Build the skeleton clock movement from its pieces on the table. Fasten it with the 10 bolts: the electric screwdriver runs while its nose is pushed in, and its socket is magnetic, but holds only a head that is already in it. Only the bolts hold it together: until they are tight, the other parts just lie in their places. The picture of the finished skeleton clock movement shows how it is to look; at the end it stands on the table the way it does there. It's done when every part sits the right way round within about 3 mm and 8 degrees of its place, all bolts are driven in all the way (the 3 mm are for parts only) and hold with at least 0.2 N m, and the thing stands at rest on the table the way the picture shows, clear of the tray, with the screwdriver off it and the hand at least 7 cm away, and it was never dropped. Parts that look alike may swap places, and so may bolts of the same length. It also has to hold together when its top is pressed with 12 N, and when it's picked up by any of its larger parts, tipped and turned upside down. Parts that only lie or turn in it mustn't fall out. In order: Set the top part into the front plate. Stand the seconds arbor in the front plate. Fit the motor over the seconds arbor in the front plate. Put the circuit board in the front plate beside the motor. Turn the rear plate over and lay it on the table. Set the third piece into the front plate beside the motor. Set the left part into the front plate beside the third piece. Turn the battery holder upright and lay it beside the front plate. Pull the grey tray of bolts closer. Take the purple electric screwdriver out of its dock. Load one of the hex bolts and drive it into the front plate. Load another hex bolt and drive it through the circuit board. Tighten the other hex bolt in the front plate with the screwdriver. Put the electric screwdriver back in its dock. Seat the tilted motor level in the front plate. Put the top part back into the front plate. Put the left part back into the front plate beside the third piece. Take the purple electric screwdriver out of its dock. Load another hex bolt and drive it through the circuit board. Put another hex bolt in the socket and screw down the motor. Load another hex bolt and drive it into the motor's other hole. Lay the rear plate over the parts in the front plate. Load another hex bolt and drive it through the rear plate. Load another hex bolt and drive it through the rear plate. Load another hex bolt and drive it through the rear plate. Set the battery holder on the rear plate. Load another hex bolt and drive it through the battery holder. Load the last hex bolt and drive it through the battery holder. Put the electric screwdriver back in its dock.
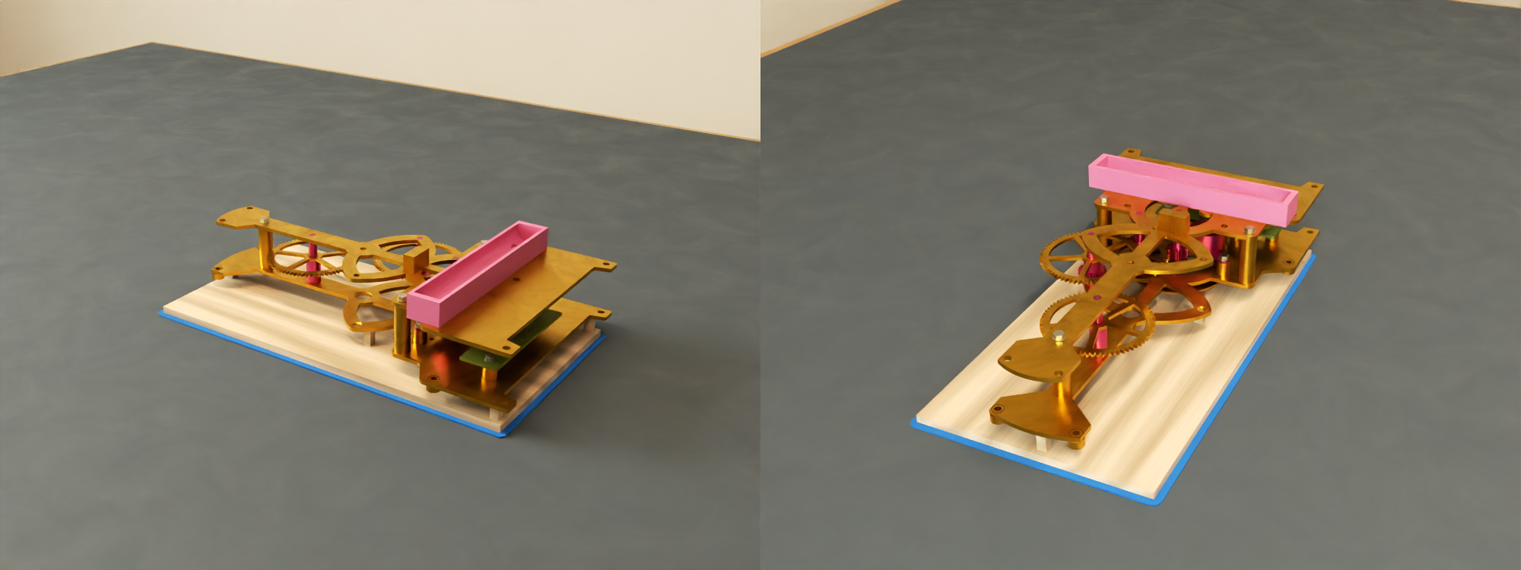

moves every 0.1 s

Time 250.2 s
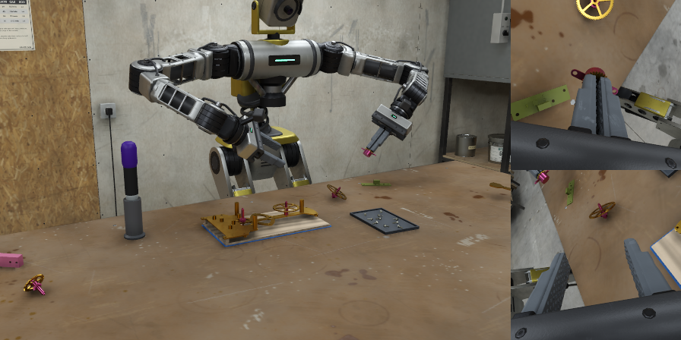C514 R517577582577547542515551416056e426530607 L580584629434567466427452548003e636539717

R522489539521503485500 L453485480497493528500
R522488538521503486500 L455484481497494528500
R521489536520502487500 L455483482498494528500
R521489533518502487500 L456482482498494528500
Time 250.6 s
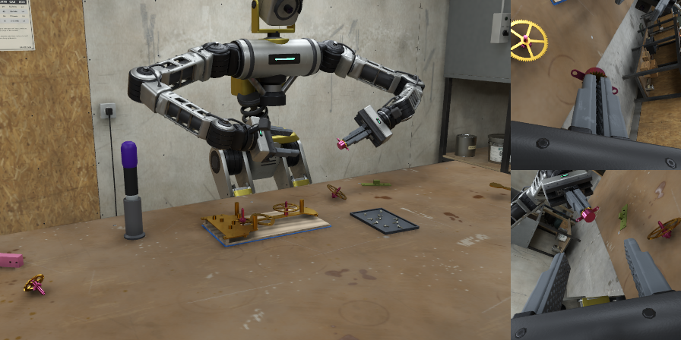C514 R525573596585520549523569431056e425535609 L563578622417538459446429545003e632549712

R521492528515502489500 L460483482498495526500
R521495524510501492500 L466486485498496522500
R519497519506500495500e508507496 L473489488499496518500
R516498513503500498500 L481492491499497514500
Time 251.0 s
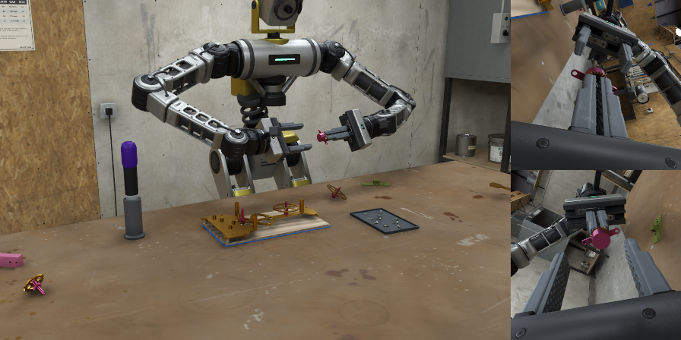C514 R535570608587500549531576444056e427540609 L547571614412505452471415543003e624563708

R511499507 L488494494499499509500
L495497497
hold
hold
R500500500
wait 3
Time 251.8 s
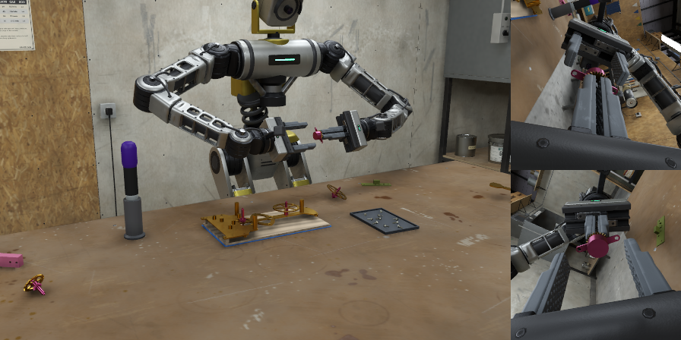C514 R537570609587500549531577444056e428541608 L545570613413500452476414544003e621567706

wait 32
R500500500501500500500
R500500500504500502500
R500501500508499504478
R501501500510499506500
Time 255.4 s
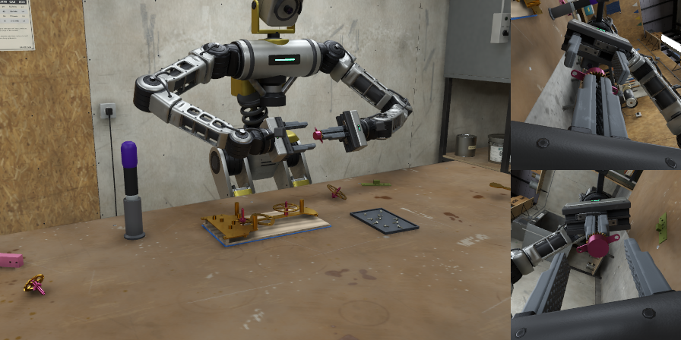C514 R537570609587500549529581449050e429541608 L545570613413500452476414544003e621567706

R501502501512499507500
R502501502511499506500
R504500503509500505500
R509500505506500503500
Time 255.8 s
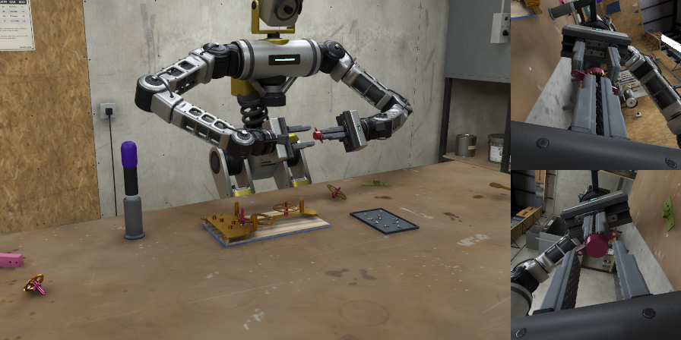C514 R538570610587500550522590463034e430540607 L545570613413500452476414544003e621567706

R512500507
R511500506
R508500504
R504500502
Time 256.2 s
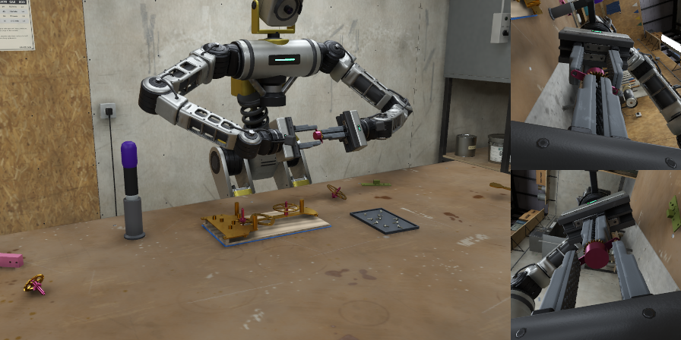C514 R543570612586499550521591465034e433542606 L545570613413500452476414544003e621567706

hold
hold
R500500500500500500466
hold
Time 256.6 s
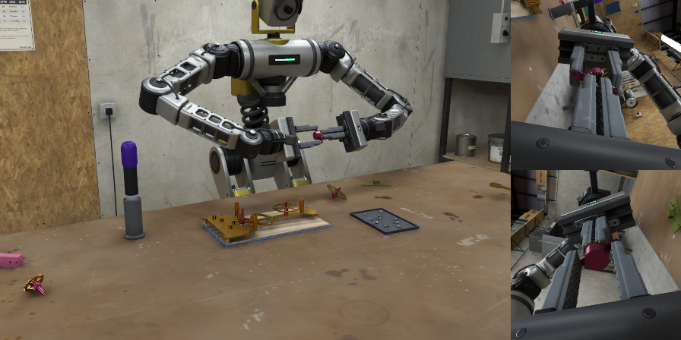C514 R543570612586499550521591465022e433542606 L545570613412500452476414544003e621567706

hold
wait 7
L500500500500500500540
L500500500500500500540
L500500500500500500540
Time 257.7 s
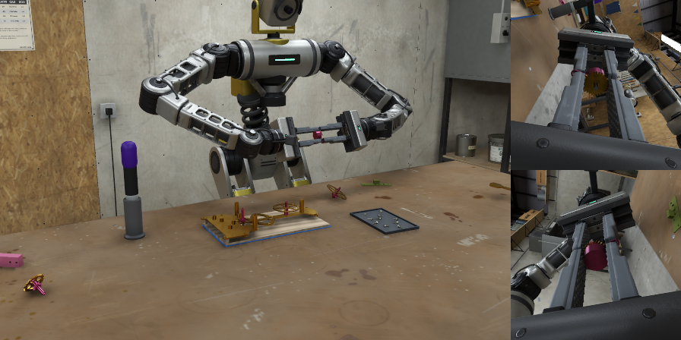C514 R543570612586499550521591465022e433542606 L545570613412500452476414544039e621567706

L500500500500500500523
hold
hold
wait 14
R496500497500500501500 L503500502
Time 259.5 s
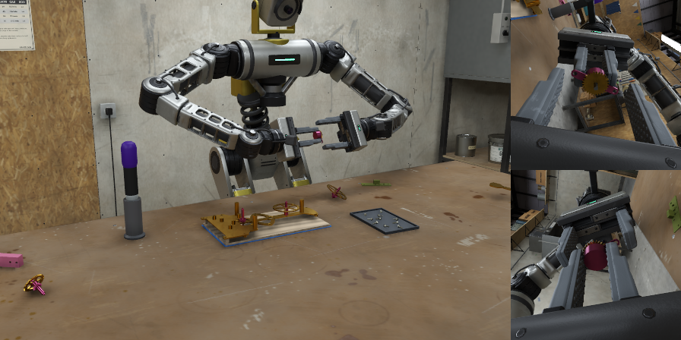C514 R543570612586499550521591465022e433542606 L545570613412500452476414544062e621567706

R485502490499500503500 L514500507501499499500
R475504480497499507500 L526498513501498497500
R472508472493496515500 L534495518503497494500
R473511466490495522500e499471494 L537491520505495489500
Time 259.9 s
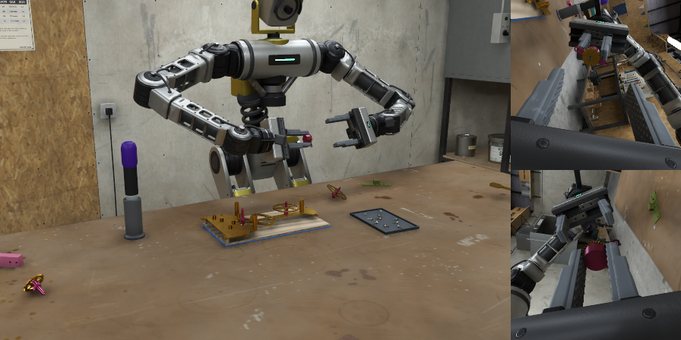C514 R534572604585512552511591460022e429537607 L555569618414505449470414541062e626562714

R474513464489495526500 L537487521507493484500e528450529
R474513463489495526500 L537485522509492481500
R473514462488495526500 L539484521509491479500
R472515462488495526500 L540485521510491478500
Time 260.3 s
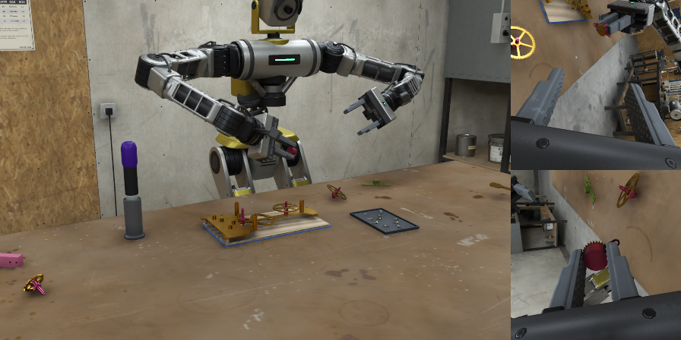C514 R524577590571546553485584447022e433525603 L569564627424530442447420528062e636539728

R472514461488495526500 L541483521510491478500
R472514461488496526500 L541483521510490478500
R471513460488496526500 L541483522511491478500
R470511459487496526500 L542481522511491478500
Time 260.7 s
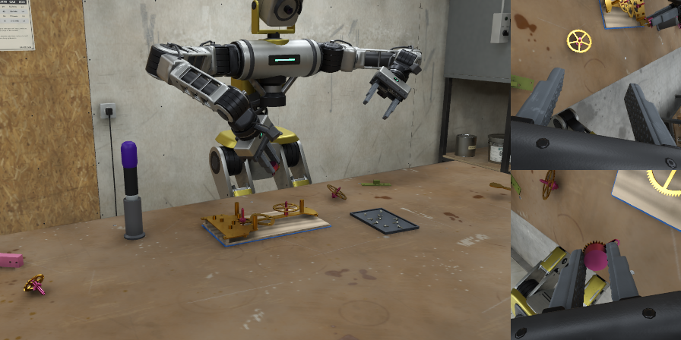C514 R510584571540580544458559431022e442519599 L589556637452564440418443505062e636526739

R470510459486497526500 L543481521511491478500
R471509460486497525500 L542481521511492478500
R471509461487496525500 L540482522511492478500
R472509463488496524500 L537483521511493480500
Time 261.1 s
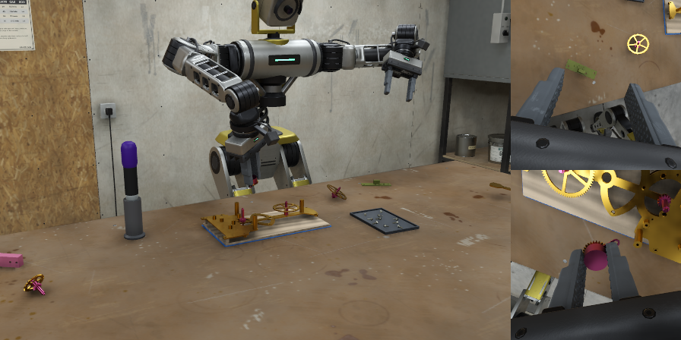C514 R497588554505596527445525420022e455516596 L607547647484583447405473487062e636521743

R477508468489497521500 L532484519510494483500
R483508475491498516500 L526486515508495486500
R490512486494498510500 L519489511506496489500
R496514494 L513493506504497493500
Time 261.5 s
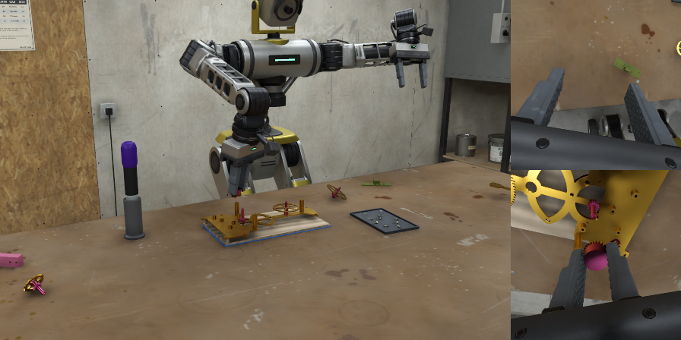C514 R489591543481597515444502417022e464518595 L619541654507590457403496476062e636519741

R499509498 L506497503503499496500
R500503500500500500500
hold
hold
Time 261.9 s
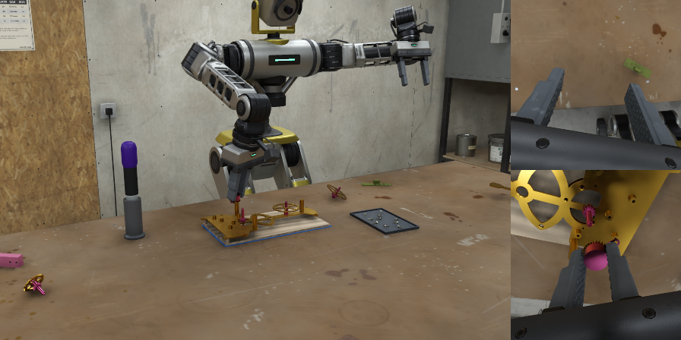C514 R488594543480597514444500417022e465519595 L621540654511591459403500476062e636519740

hold
hold
L500500500
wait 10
R500504500
R500513499
R500519499
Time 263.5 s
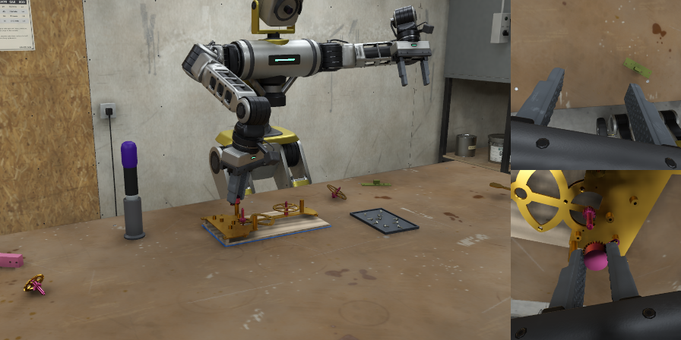C514 R488595543480597514444501417022e466521595 L621540655511591459403500476062e636519740

R500519499
R500515500
R500511500
R500506500
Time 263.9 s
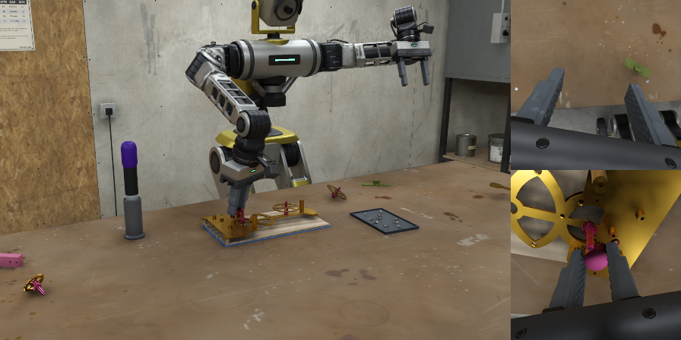C514 R488603542480597514444501417022e468526595 L621540654511591459403500476062e636519740

R500503500
hold
hold
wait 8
R501500500
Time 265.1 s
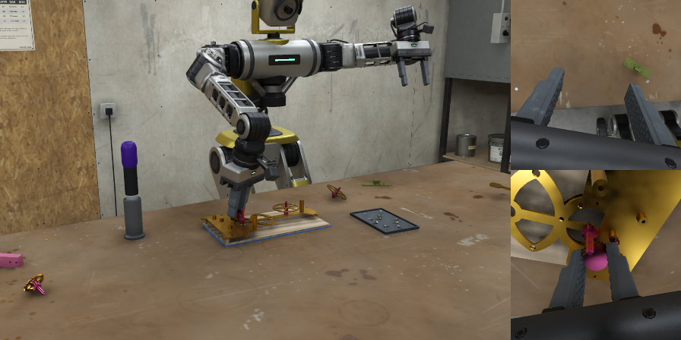C514 R488604542480597514444501417022e468526595 L621540654511591459403500476062e636519740

R501500500500498500500
R501500500500495500500
R501500499500496500500
R501499499500502500500
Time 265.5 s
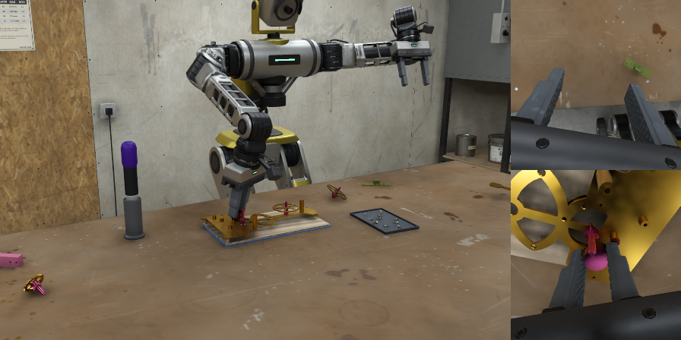C514 R489604542479597513448501414022e468526595 L621540654511591459403500476062e636519740

R501500500499507501500
R500500500498509501500
R500500500
R500500500501497499500
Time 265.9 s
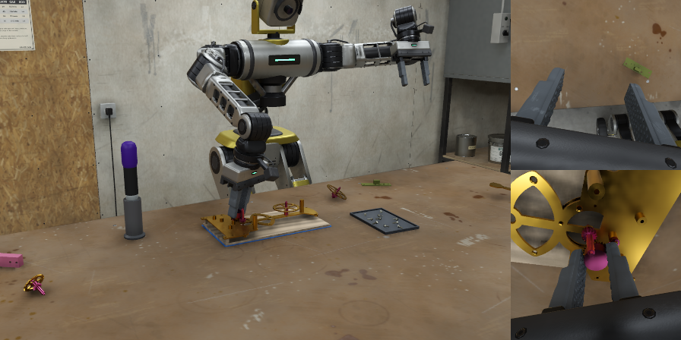C514 R489604542480597513440499420022e469526595 L621540654510591459403500476062e636519740

R501500500502492499500
R501500500502493499500
R500499500500497500500
R500499500499504501500
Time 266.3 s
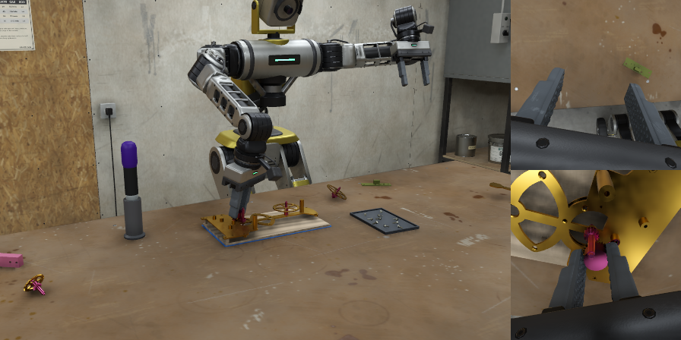C514 R489604542480597514447501415022e469526595 L621540654510591459403500476062e636519740

R500499500499507501500
R501500500500502500500
R501500499500498500500
R500500500500498500500
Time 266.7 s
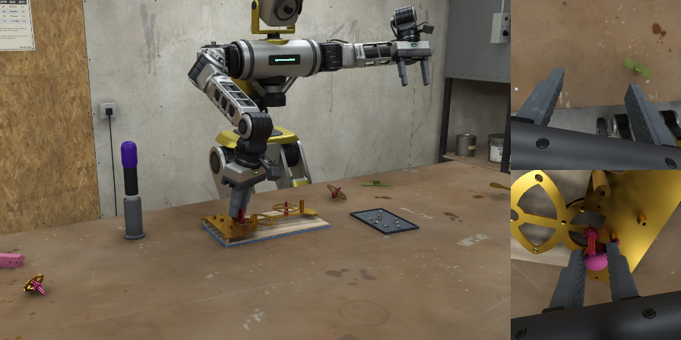C514 R489604542479597514444500417022e469527595 L621540654511591459403500476062e636519740

R500500500
hold
hold
hold
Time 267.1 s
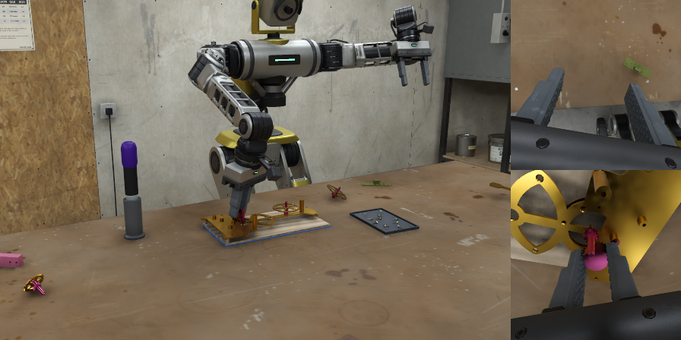C514 R489604542479597514444500417022e469527595 L621540654510591459403500476062e636519740

hold
hold
hold
hold
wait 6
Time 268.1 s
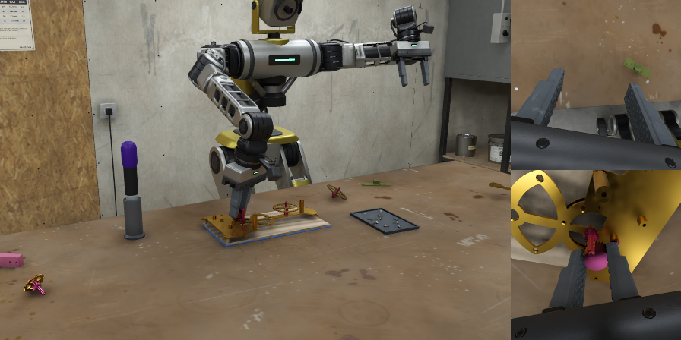C514 R489604542479597514444500417022e469527595 L621540654511591459403500476062e636519740

hold
hold
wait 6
R500500500499500498500
R500501500497500496500
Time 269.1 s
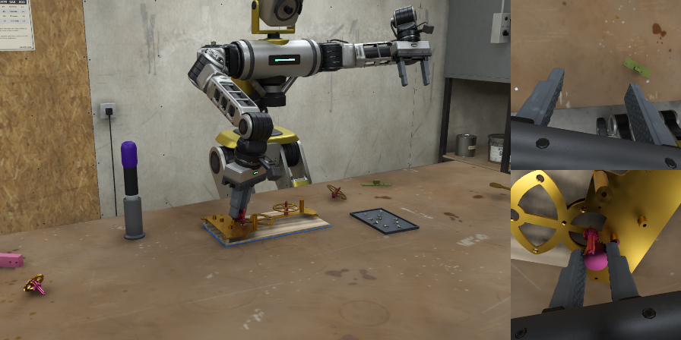C514 R489604542480597514444500417022e468526595 L621540654510591459403500476062e636519740

R500501500497500495500
R500501500497500495500
R500501500497500495500
R500500499498500496500
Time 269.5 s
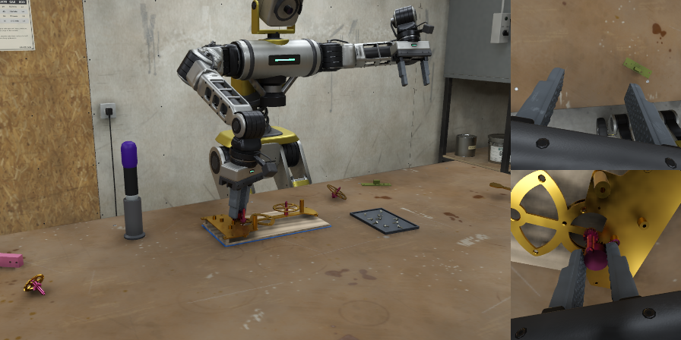C514 R489604542488599508444500417022e461524595 L621540655510591459403500476062e636519740

R500501499498500497500
R501501500498500498500
R501501500498500498500
R500501499499500498500
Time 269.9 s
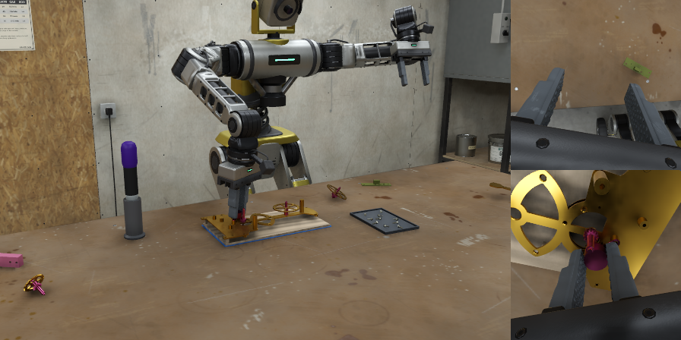C514 R489604542491599506444500417022e458523595 L621540655510591459403500476062e636519740

R500501499499500497500
R500502500498500496500
R500502500497500496500
R500501500498500497500
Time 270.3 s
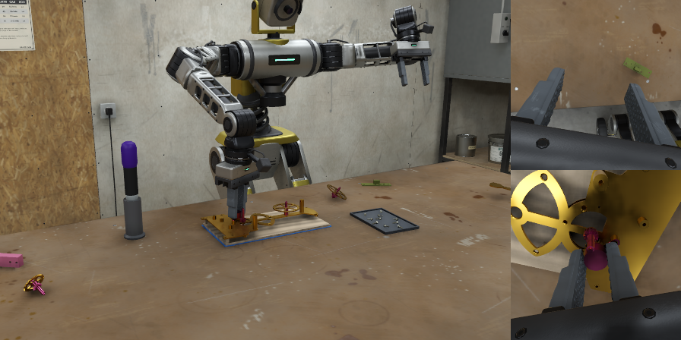C514 R489604542495600504444501417022e454522596 L621540655510591459403500476062e636519740

R500501500498500498500
hold
R501502500499500499500
hold
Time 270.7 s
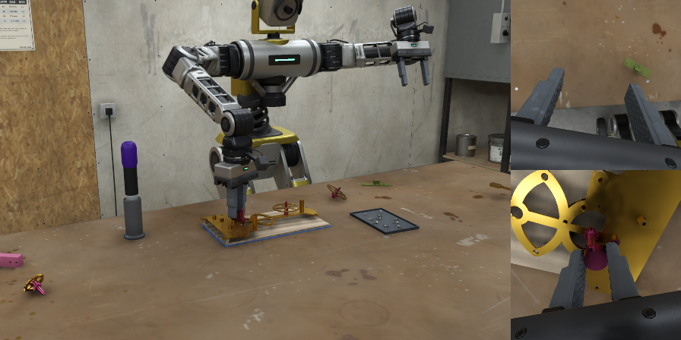C514 R489605542498600501444500417022e452521596 L621540655511591459403500476062e636519740

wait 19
R501501500
hold
R501500501500500499514
R500500501500500499505
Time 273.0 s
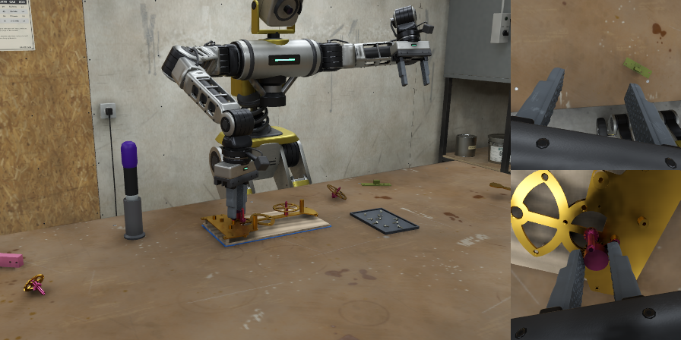C514 R489605542498600501444500417036e452521596 L621540655511591459403500476062e636519740

R499499500
R500498500
R500496500
R500493500
